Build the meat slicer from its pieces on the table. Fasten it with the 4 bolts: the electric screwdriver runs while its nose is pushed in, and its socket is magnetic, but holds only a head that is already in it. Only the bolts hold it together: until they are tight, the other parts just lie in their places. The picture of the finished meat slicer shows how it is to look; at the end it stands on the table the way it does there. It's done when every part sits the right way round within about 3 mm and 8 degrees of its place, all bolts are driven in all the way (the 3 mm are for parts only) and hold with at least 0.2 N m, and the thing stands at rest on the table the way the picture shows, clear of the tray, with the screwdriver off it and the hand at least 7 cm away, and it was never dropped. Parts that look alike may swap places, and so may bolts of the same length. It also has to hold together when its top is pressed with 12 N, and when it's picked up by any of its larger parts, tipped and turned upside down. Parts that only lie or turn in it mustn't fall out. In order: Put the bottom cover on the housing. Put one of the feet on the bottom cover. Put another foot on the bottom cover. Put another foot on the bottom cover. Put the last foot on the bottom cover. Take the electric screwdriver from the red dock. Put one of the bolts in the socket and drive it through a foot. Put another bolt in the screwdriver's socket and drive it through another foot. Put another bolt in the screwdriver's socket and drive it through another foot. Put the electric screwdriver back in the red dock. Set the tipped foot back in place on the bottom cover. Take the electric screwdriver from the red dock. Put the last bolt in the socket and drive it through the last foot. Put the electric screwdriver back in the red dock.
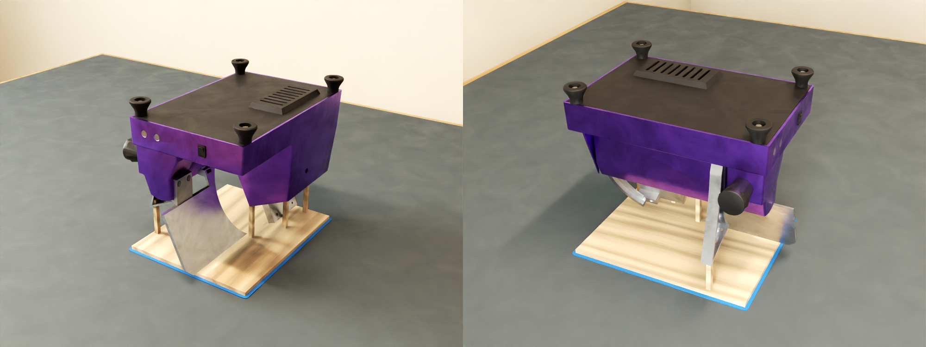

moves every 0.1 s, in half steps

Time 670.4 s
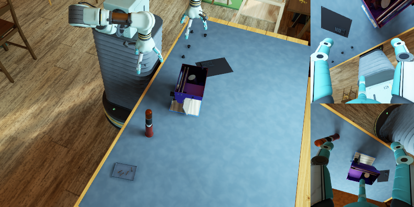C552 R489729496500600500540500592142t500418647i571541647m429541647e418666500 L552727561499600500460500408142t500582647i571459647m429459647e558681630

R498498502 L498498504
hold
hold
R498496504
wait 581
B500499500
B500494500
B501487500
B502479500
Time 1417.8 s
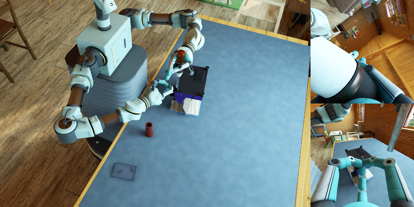C552 R519736460569512571558549435000t500492632i507504632m494504632e412727394 L517690434454502411589499454019t500478638i513487655m489495653e546707555

R548488454 Lt505487489i498508499m498508499
R545488460 Lt505488490m497507500
R535490469 Lt505488490
R521492482 Lt505487490m497507500
Lt505488491
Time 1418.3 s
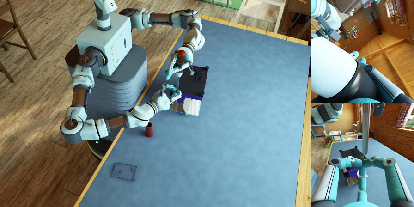C552 R527735452569512571558549435000t500492632i507504632m494504632e418728393 L517690434454502411589499454020t500478638i513487655m487494654e546707555

R502496500 Lt505487490m497507500
R500496502 Lt505485488m497507500
Lt505485488i499509499m497507500
Lt505485488m497507500
Lt505485488
Lt505485488m498508499
Lt505485488m498508499
Lt505485488m499508499
Lt505485488m501509498
Lt505485488m502510498
Lt505485488m503510498
Lt505485488
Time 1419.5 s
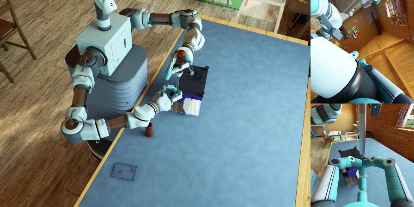C552 R528735451569512571558550435000t500492632i507504632m494504632e418728393 L517690434454502411589499454021t500480640i513487656m485492655e546707555

Lt505485488i498510498
Lt505485488
Lt505485488
Lt505485488
Lt505485488
Lt505485488i501509499
Lt505485488
Lt505485488
Lt505485488
Lt505485488i502508500
Lt505485488
Lt505485488
Lt505485488i501508499m500508499
Lt505485488
Lt505485488
Lt505485488
Lt505485488i500509499m502509498
Lt505485488
Lt505485488
Lt505485488
Lt505485488i501508500
Lt505485488m499507499
Lt505485488i501508500
Lt505485488i500509499
Lt505485488
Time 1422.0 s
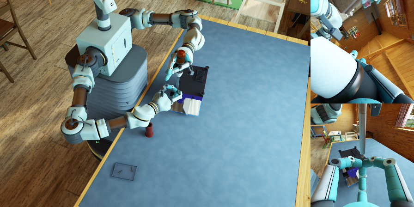C552 R528735451569512571558550435000t500492632i507504632m494504632e418728393 L517690434454502411589499454023t500480640i517485657m486493655e546707555

Lt505485488i495512497
Lt505485488i493513497
Lt505485488i497511498m499507500
Lt505485488i493513496
Lt505485488i498510498m500508499
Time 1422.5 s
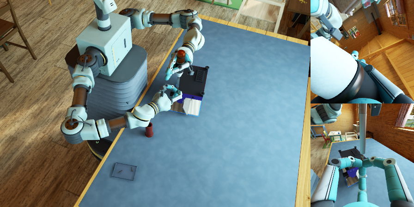C552 R528735451569512571558550435000t500492632i507504632m494504632e418728393 L517690434454502411589499454024t500480640i514487656m481490657e546707555

Lt505485488i493513496m499508499
Lt505485488i499510497m502509498
Lt505485488i493513495m503510498
Lt505485488i497511496
Lt505485488i502508498m503511498
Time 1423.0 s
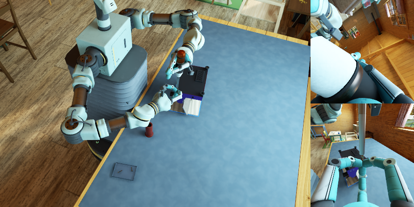C552 R528735451569512571558550435000t500492632i507504632m494504632e418728393 L517690434454502411589499454019t500480640i508491653m482490656e546707555

Lt505485488i503507499m501510498
Lt505485488m503511497
Lt505485488i504505500m501510497
Lt505485488i505505501m503511497
Lt505485488i505504501m501510497
Lt505485488i506504502m503511496
Lt505485488m500510497
Lt505485488i504505501m499509497
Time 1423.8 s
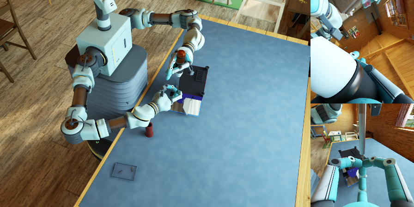C552 R528735451569512571558550435000t500492632i507504632m494504632e418728393 L517690434454502411589499454019t500480640i513489655m487493654e546707555

Lt505485488i502506500m498509496
Lt505485488m498509497
Lt505486488m496507499
Lt505486488i501506500m493505501
Lt505486489m495505501
Lt505488490i502506500m494504501
Lt506487489i503506500m497505501
Lt505486489m496505501
Lt505487490
Lt506487489i502507500
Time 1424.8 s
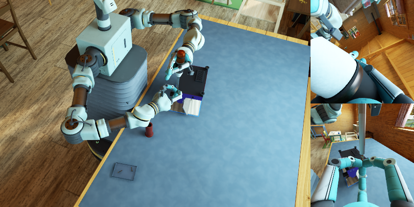C552 R528735451569512571558550435000t500492632i507504632m494504632e418728393 L517690434454502411589499454023t500478638i514486656m485493655e546707555

Lt505485488
Lt505486488m498505500
Lt505486489
Lt505486489i500508500
Lt505487490m499506500
Lt505486488i499509499
Lt505485488
Lt505485488i497510498m499507500
Lt505486489m500507499
Lt505486489i499509499m501508499
Lt505485488m500508499
Lt505485488m501509499
Lt505485488
Lt505485488i500509499m501509499
Lt505485488m502510498
Lt505485488i499509499m503511498
Lt505485488i499510499m503510498
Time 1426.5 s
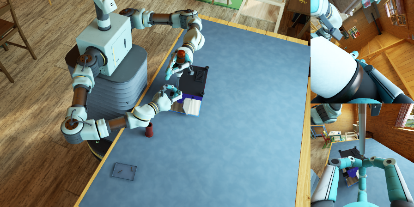C552 R528735451569512571558550435000t500492632i507504632m494504632e418728393 L517690434454502411589499454024t500480640i514487656m483490656e546707555

Lt505485488m504511498
Lt505485488m504511497
Lt505485488
Lt505485488
Lt505485488i497511498m501510498
Lt505485488
Lt505485488
Lt505485488i500509498m499509499
Lt505485488i500509498
Lt505485488m500509499
Lt505485488i500509498m500509499
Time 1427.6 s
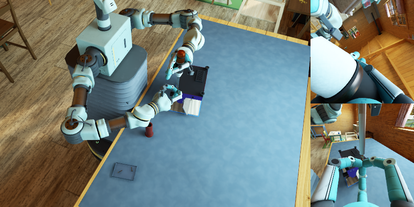C552 R528735451569512571558550435000t500492632i507504632m494504632e418728393 L517690434454502411589499454018t500480640i510490654m485492655e546707555

Lt505485488i500509499m500509499
Lt506485488m500509499
Lt506485488
Lt506485488m500510498
Lt506485488i501508500m502511498
Lt506485488i502508500
Lt506485488i503507500m501510498
Lt506485488i504507500m501510498
Lt506485488m501510498
Lt506485488i503507500m500510498
Lt506485488
Lt506485488
Lt506485488m500510499
Lt506485488i501508500
Ri495498497 Lt506485488i500508499m499509499
Lt506485488
Lt506485488i500508499m500509498
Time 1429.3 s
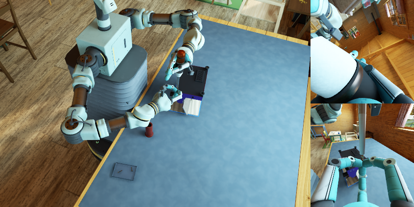C552 R528735451569512571558550435000t500492632i507504632m494504632e418728393 L517690434454502411589499454022t500480640i515487656m485492656e546707555

Lt506485488i499509499m500510498
Lt506485488
Lt506485488
Lt506485488
Lt506485488i499509499
Lt506485488m499509499
Lt506485488
Lt506485488m499509499
Lt506485488m499509499
Lt506485488
Lt506485488
Lt506485488
Lt506485488m501509498
Lt506485488
R496496500 Lt506485488m501509498
R494494499 Lt506485488m500509499
R492492499 Lt506485488m501509499
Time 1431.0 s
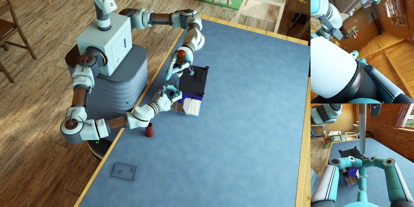C552 R527734451569512571558550435000t500492632i507504632m493504632e418728393 L517690434454502411589499454021t500480640i514487656m485492655e546707555

R494488501 Lt506485488m500509499
R496486504 Lt506485488i498509498
R498486504 Lt506485488
R499488506 Lt506485488i498509498
R499490508 Lt506485488
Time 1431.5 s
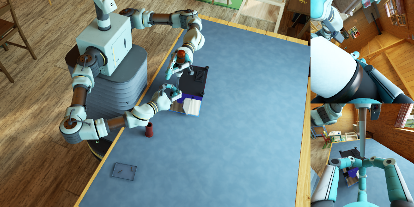C552 R527733451569512571558549435000t500492632i506504632m493504632e417727393 L517690434454502411589499454019t500480640i511489654m484492656e546707555

R495494507 Lt506485488i499508499
Lt506485488m501509498
R494496499 Lt506485488i500508499
R498496496 Lt506485488i501507499
R504496496 Lt506485488
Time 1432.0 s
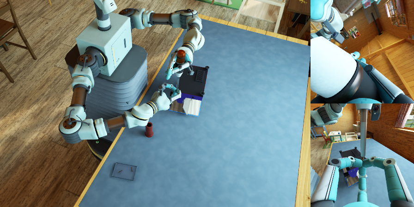C552 R526732450569512571558550435000t500492632i506504632m493504632e416727393 L517690434454502411589499454018t500480640i510489654m486493655e545707555

R506496497 Lt506485488i503507500m500508499
R506496503i496497497 L500496502502496498500t506485488
R505496508 L504496502502490500500t506485488
R499496512 L506494501502484500500t506485488i502507500m500508499
R495496512 L508494501502482500500t506485488i500508500
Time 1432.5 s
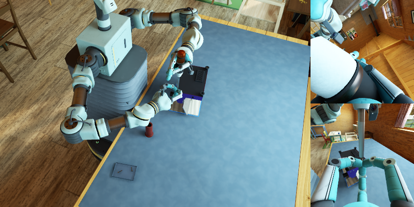C552 R528732451569512571558550435000t500492632i506504632m494504632e418727393 L519690434459502409591499459021t500480640i513488655m485492656e545705556

R491496511 L508494499500482498500t506485488i500508500
R490496505 L508494499500482498500t506485488i500508499
R492496501 L508496499500480500500t506485488i498510498
R496496496 L508496499502480500500t506485488i494512497m501509498
R500500496 L510496501502472500500t506485488i493513497
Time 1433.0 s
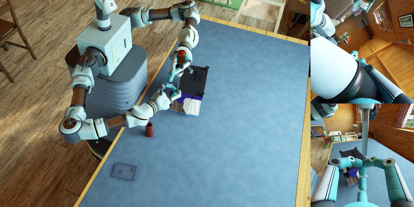C552 R526732451569512571558550435000t500492632i506504632m494504632e417727393 L521690433470502404596499470023t500480640i515486656m485492655e544697559

R502504498 L514496501502464500500t506485488i493513496
R502504502 L518494500502456498500t506485488i499510498m501509499
R500500504 L522494500502450498500t506485488i494513496m501509499
L526494502502448498500t506485488i500510498m500509499
R498494502 L530494503502446500500t506485488i494513495
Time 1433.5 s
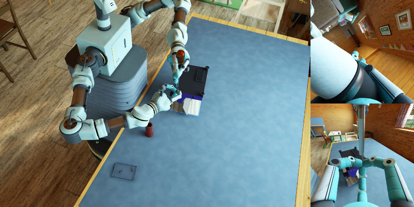C552 R527733450569512571558549435000t500492632i506504632m494504632e417728393 L525690431499502400600499499021t500480640i513487656m484492656e530673560

R499492506 L525494506500458500500t506485488i495513495
R499492508 L517494507t506485488i498511496
R497492508 L508496505502488498500t506485488i506506499
R495494507 Lt506485488i507505501
R496496500 Lt506486488i508504501m502510498
